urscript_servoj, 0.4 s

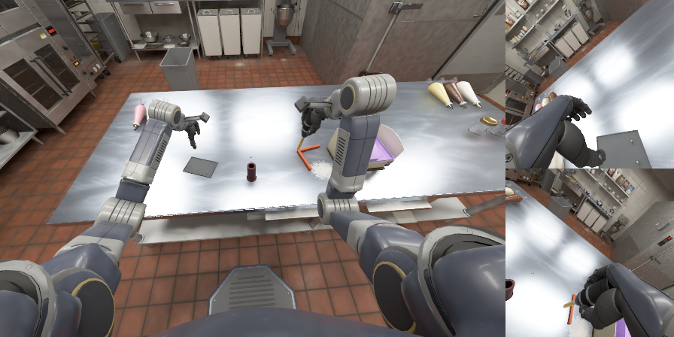R joints 12 47 -10 111 10 -112 5, 523 -217 318, 14 0 -99, 99 0 14, 28, tips 16 27 123, 24 70 125, 7 70 124, -10 43 56, -22 41 51. L joints 24 53 -43 72 24 -77 19, 654 198 171, 0 0 -100, -100 0 0, 69, tips 15 -4 124, 21 -89 125, 4 -89 125, -12 -90 121, -28 -91 109. Torso joints 583. Base. Camera 108 -6 676, 59 -4 -80, -7 -100 0
servoj([0.2146, 0.8203, -0.1686, 1.9438, 0.1676, -1.9562, 0.0819]) # right
rq_move(182) # right
set_thumb([0.016, 0.027, 0.123]) # right
set_index([0.024, 0.070, 0.125]) # right
set_middle([0.007, 0.070, 0.124]) # right
set_ring([-0.010, 0.043, 0.056]) # right
set_little([-0.022, 0.041, 0.051]) # right
servoj([0.4250, 0.9277, -0.7493, 1.2635, 0.4117, -1.3446, 0.3324]) # left
rq_move(71) # left
set_thumb([0.015, -0.004, 0.124]) # left
set_index([0.021, -0.089, 0.125]) # left
set_middle([0.004, -0.089, 0.125]) # left
set_ring([-0.012, -0.090, 0.121]) # left
set_little([-0.028, -0.091, 0.109]) # left
set_torso([0.583])
set_base([0.000, 0.000, 0.0000])

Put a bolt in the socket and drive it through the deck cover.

servoj([0.2138, 0.8230, -0.1691, 1.9243, 0.1669, -1.9438, 0.0805]) # right
rq_move(221) # right
set_thumb([0.019, 0.056, 0.112]) # right
set_index([0.021, 0.055, 0.120]) # right
set_middle([0.006, 0.055, 0.119]) # right
set_little([-0.021, 0.041, 0.052]) # right
servoj([0.4159, 0.9350, -0.7483, 1.2370, 0.4147, -1.3325, 0.3292]) # left
rq_move(70) # left
set_middle([0.004, -0.090, 0.125]) # left
set_ring([-0.012, -0.090, 0.122]) # left
set_little([-0.028, -0.090, 0.109]) # left
set_base([0.021, -0.001, 0.0001])
